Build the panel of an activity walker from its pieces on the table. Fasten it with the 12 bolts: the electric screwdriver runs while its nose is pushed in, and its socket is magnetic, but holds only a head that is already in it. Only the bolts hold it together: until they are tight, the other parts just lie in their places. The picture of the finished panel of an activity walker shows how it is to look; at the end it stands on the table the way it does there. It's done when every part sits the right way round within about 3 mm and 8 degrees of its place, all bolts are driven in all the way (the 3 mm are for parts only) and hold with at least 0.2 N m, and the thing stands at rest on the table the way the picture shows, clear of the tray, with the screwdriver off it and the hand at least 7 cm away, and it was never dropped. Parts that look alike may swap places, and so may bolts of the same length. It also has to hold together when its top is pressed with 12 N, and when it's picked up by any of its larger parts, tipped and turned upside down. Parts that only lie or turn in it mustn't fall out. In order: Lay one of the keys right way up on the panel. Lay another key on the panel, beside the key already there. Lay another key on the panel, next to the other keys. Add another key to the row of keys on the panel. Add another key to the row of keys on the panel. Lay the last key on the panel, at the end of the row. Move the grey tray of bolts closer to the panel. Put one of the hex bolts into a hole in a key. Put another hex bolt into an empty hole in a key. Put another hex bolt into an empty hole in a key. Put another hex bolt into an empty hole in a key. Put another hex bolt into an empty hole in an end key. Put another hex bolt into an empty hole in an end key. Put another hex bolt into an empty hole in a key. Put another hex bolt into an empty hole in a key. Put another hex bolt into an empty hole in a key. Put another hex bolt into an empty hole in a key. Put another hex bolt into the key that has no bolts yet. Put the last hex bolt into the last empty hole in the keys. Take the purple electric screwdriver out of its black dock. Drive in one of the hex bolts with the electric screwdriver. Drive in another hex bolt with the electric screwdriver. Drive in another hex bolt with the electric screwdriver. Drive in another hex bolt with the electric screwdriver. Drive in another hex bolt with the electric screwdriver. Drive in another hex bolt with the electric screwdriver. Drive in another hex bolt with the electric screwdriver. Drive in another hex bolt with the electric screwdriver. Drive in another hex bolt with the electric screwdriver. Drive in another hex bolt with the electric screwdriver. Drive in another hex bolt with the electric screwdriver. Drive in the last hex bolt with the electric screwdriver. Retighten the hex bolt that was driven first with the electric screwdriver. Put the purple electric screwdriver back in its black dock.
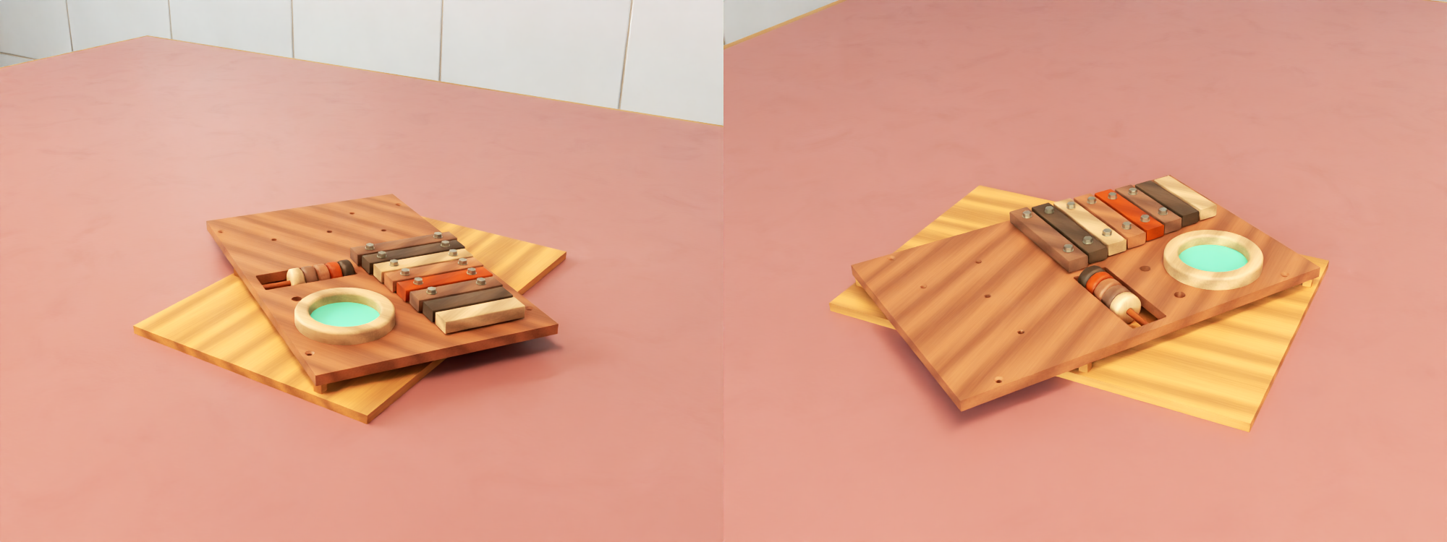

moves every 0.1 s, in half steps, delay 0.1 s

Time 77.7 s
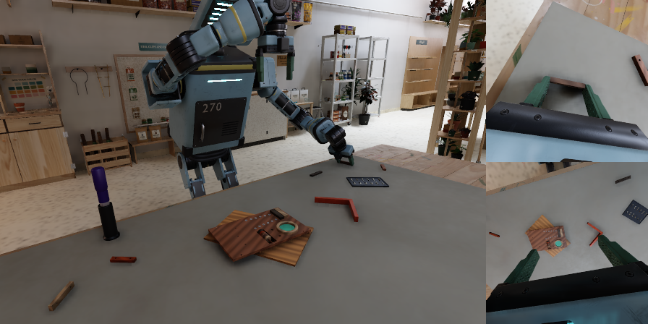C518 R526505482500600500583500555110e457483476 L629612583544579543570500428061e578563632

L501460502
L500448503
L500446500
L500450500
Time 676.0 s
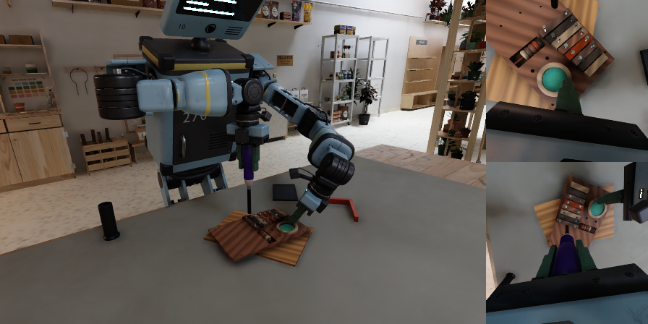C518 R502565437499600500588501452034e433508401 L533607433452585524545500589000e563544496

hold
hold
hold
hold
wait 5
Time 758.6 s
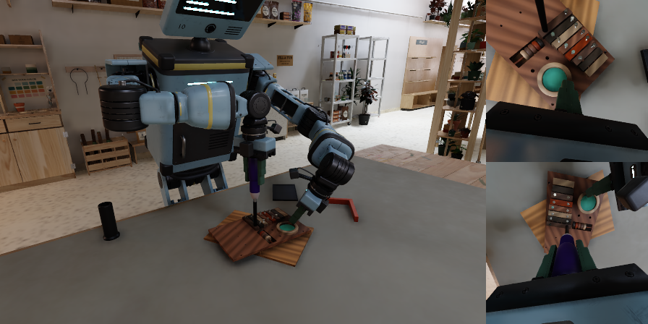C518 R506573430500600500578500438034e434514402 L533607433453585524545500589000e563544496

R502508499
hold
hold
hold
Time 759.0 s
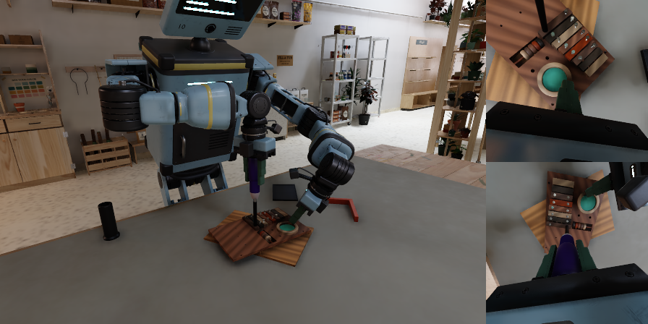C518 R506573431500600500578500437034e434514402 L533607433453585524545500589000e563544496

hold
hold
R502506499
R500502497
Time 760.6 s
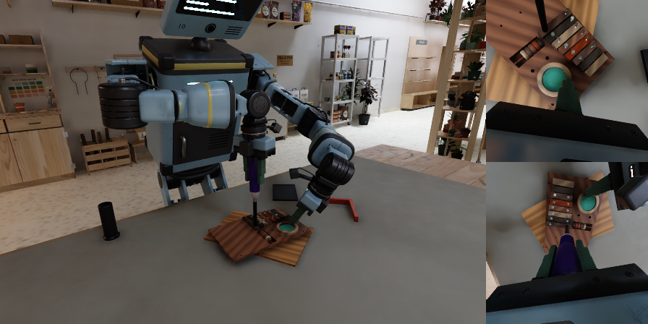C518 R506572430500600500578500437034e434513402 L533607433452585524545500589000e563544496

hold
hold
hold
hold
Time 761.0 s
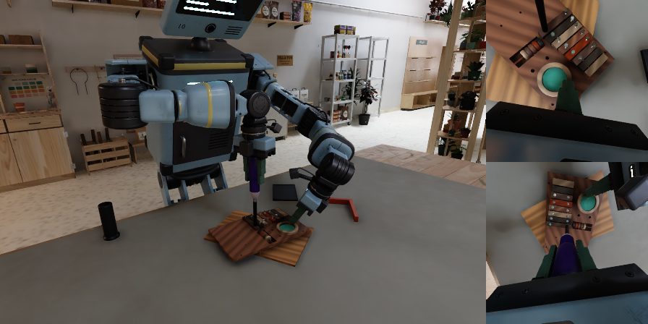C518 R506572430500600500578500437034e434513402 L533607433452585524545500589000e563544496

hold
hold
hold
hold
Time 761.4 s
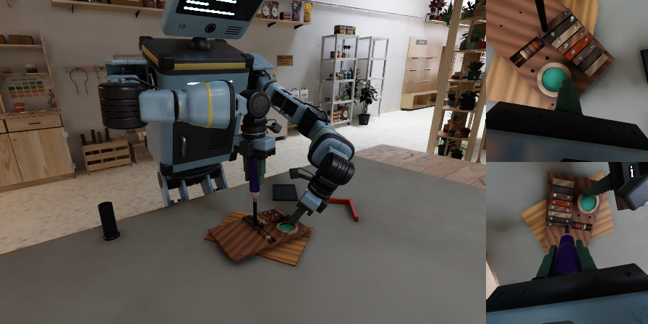C518 R506572430500600500578500437034e434513402 L533607433452585524545500589000e563544496

hold
hold
hold
hold
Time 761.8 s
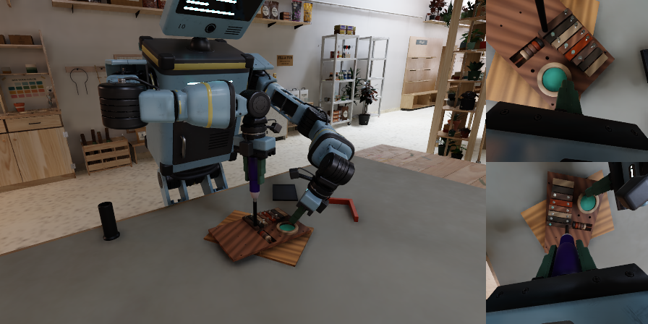C518 R506572430500600500578500437034e434513402 L533607433452585524545500589000e563544496

hold
hold
hold
hold
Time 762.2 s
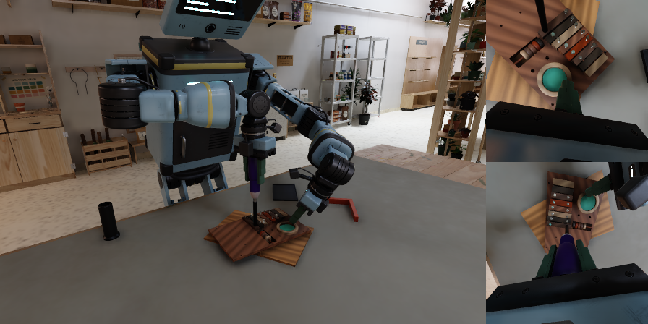C518 R506572430500600500578500437034e434513402 L533607433452585524545500589000e563544496

hold
hold
hold
hold
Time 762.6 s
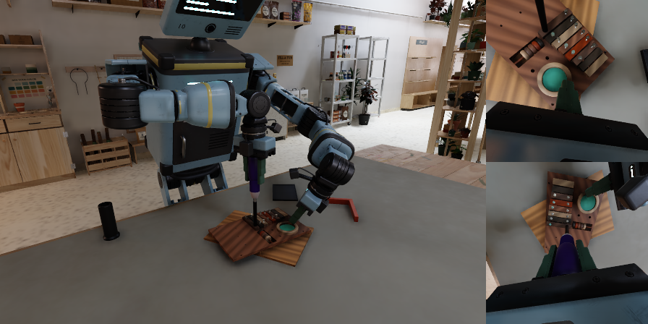C518 R506572430500600500578500437034e434513402 L533607433452585524545500589000e563544496

hold
hold
hold
hold
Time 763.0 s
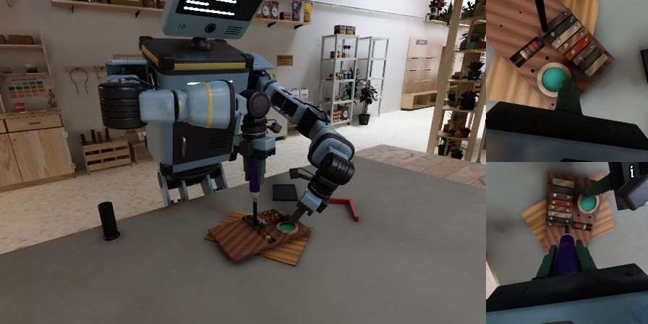C518 R506572430500600500578500437034e434513402 L533607433452585524545500589000e563544496

hold
hold
hold
hold
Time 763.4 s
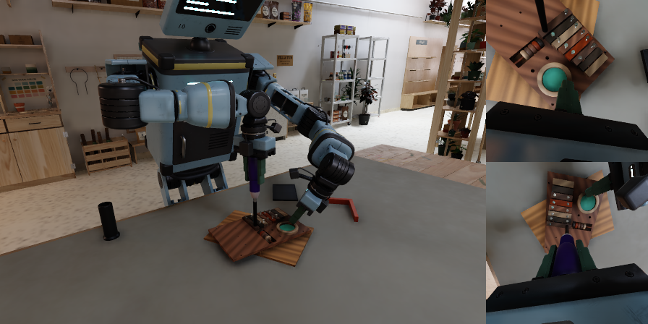C518 R506572430500600500578500437034e434513402 L533607433452585524545500589000e563544496

hold
hold
hold
hold
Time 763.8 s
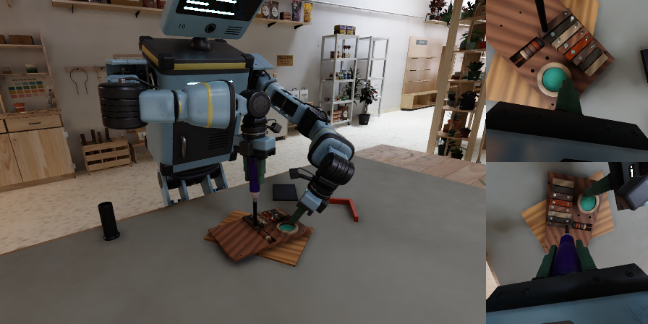C518 R506572430500600500578500437034e434513402 L533607433452585524545500589000e563544496

R502498499
R502496499
R502494499
R502490499
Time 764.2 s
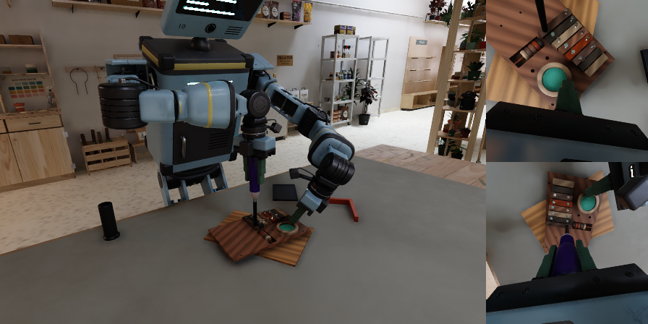C518 R506572430500600500578500437034e434513402 L533607433452585524545500589000e563544495

R502488499
R500492500
R498494504
R495496509
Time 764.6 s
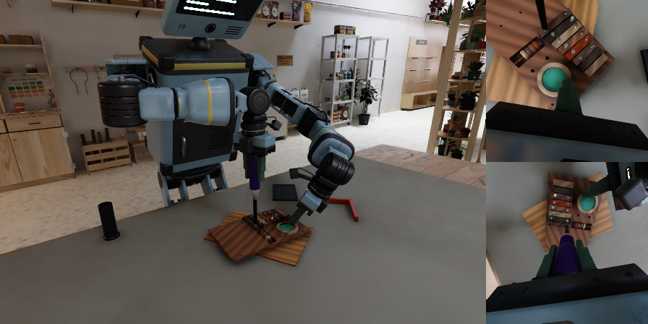C518 R506570431500600500578500437034e434512402 L533607433452585524545500589000e563544496

R490496516
R487494523
R489494521
R492498516
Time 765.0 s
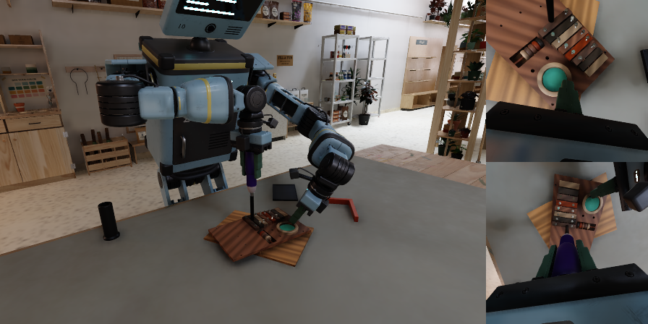C518 R503569435500600500578500437034e434511402 L533607433452585524545500589000e563544495

R496500508
hold
hold
hold
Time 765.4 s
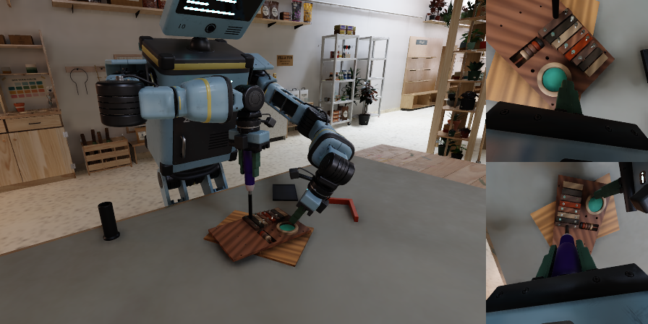C518 R502569437500600500578500437034e434511402 L533607433452585524545500589000e563544495

hold
hold
hold
hold
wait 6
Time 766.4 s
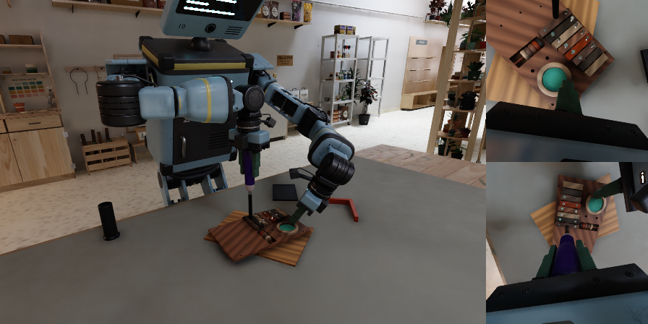C518 R502569437500600500578500437034e434511402 L533607433452585524545500589000e563544495

hold
hold
hold
hold
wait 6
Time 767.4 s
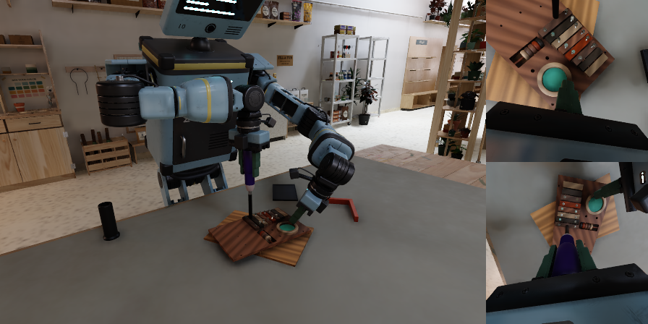C518 R502569437500600500578500437034e434511402 L533607433452585524545500589000e563544495

hold
hold
hold
hold
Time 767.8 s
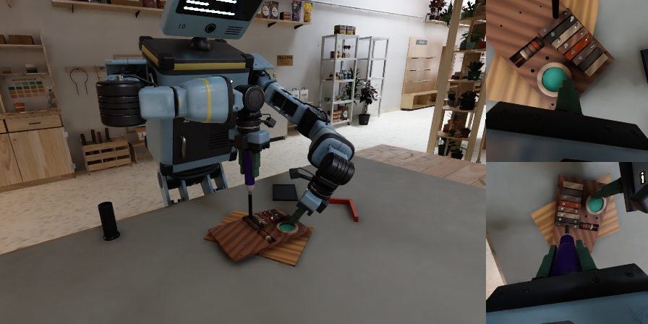C518 R502569437500600500578500437034e434511402 L533607433452585524545500589000e563544495

hold
hold
hold
hold
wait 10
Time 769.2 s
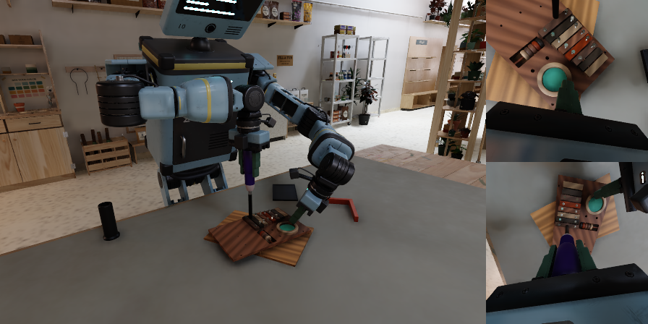C518 R502569437500600500578500437034e434511402 L533607433452585524545500589000e563544495

hold
hold
hold
hold
hold
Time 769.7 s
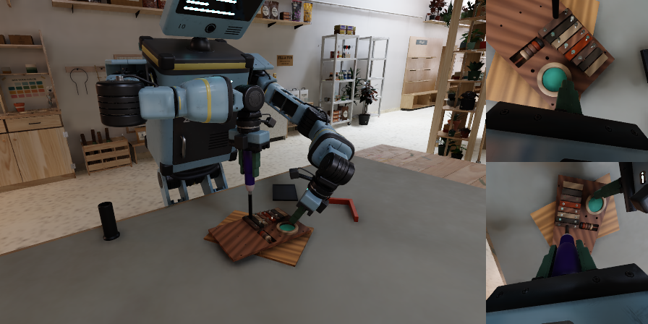C518 R502569437500600500578500437034e434511402 L533607433452585524545500589000e563544495

hold
hold
hold
hold
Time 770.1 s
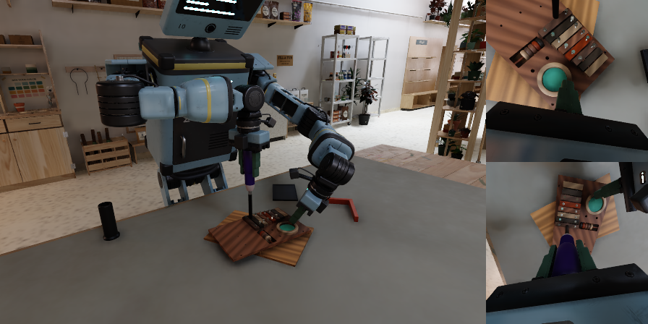C518 R502569437500600500578500437034e434511402 L533607433452585524545500589000e563544495

hold
hold
hold
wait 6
R500498500500504500500
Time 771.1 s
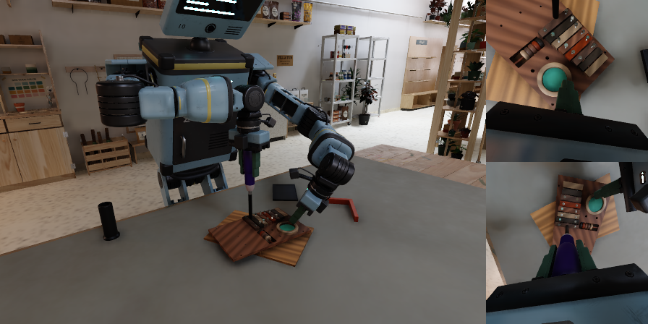C518 R502569437500600500578500437034e434511402 L533607433452585524545500589000e563544495

R496498501500508500500
R492498503500518500500
R488498507500530500500
R485500510500534500500
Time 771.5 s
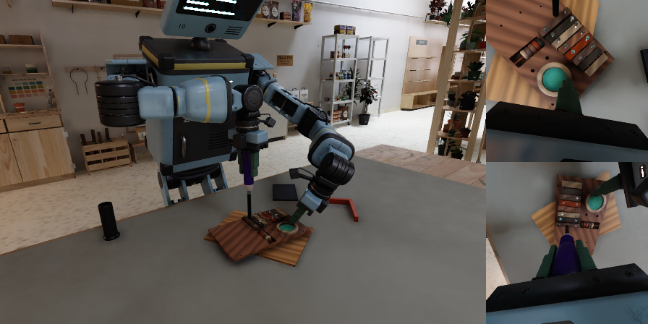C518 R501569437500600500573500431034e433511402 L534607433452585524545500589000e563544495

R485500510500534500500
R488500507501528502500
R494498505501518502500
R497500502500510500500
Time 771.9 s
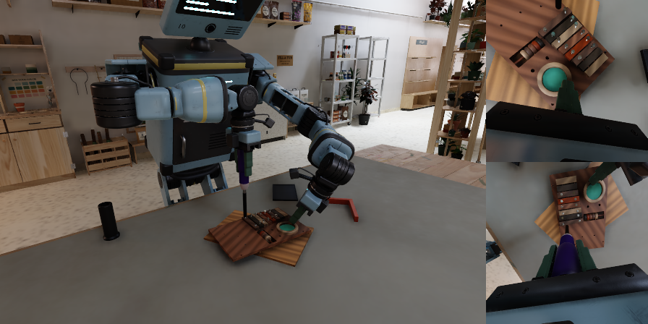C518 R498569439500600500553500415034e431512401 L533607433453585524545500589000e563544496

hold
hold
hold
R502498499
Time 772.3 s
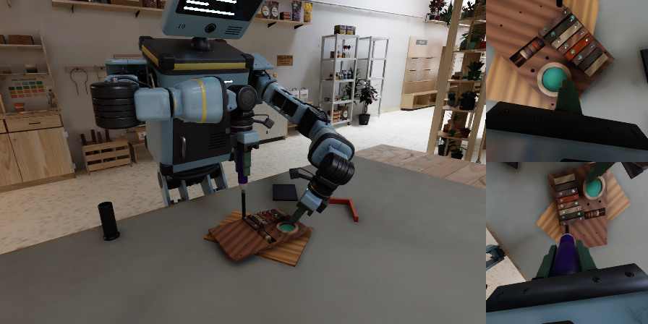C518 R497569440500600500550500414034e431512401 L534607433453585524545500589000e563544495

hold
hold
hold
hold
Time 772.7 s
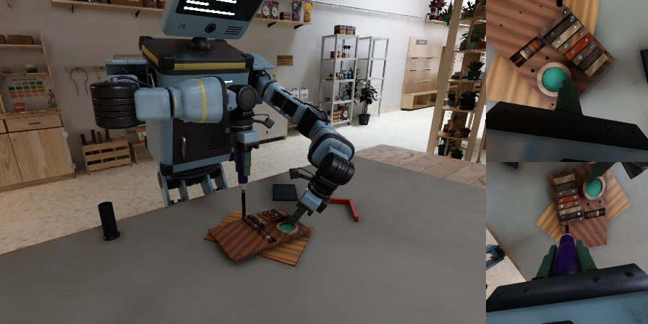C518 R497569440500600500550500414034e431512401 L534607433453585524545500589000e563544495

hold
hold
hold
hold
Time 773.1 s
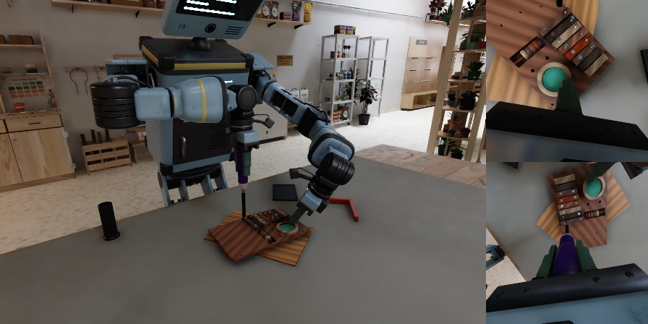C518 R497569440500600500550500414034e431512401 L534607433453585524545500589000e563544495

hold
hold
hold
hold
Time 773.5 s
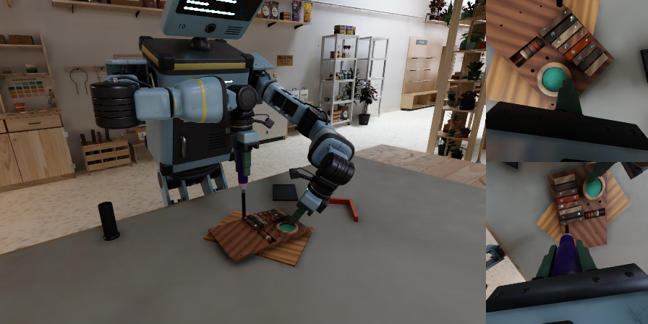C518 R497569440500600500550500414034e431512401 L534607433453585524545500589000e563544495

hold
hold
hold
hold
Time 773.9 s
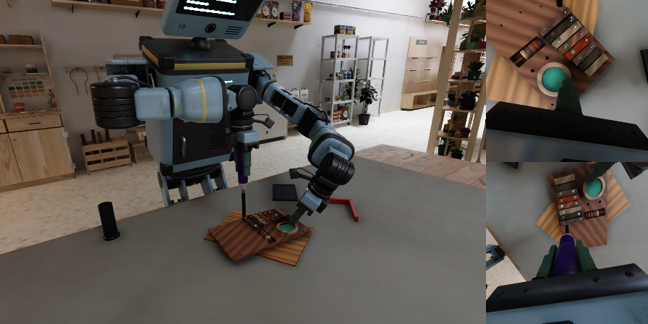C518 R497569440500600500550500414034e431512401 L534607433453585524545500589000e563544495

hold
hold
hold
hold
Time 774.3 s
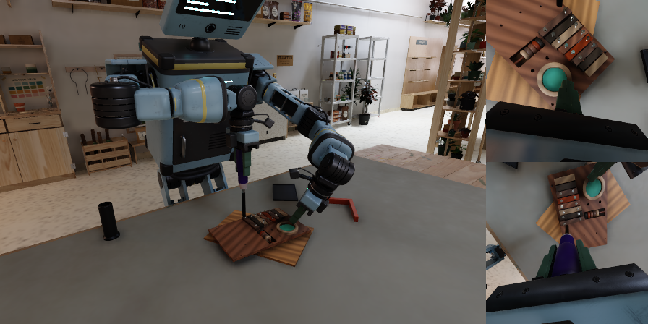C518 R497569440500600500550500414034e431512401 L534607433453585524545500589000e563544495

hold
hold
hold
hold
